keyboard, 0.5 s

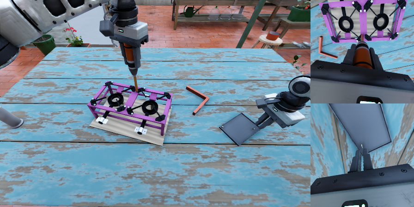R 422 439 260, 0 100 0, -25 1 97, 7. L -78 236 382, 1 100 0, -84 0 54, 34. Base. Head 0 50. Camera 478, 0 76 64, 100 0 0

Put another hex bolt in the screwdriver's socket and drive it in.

L> d1 f1 w1 x10
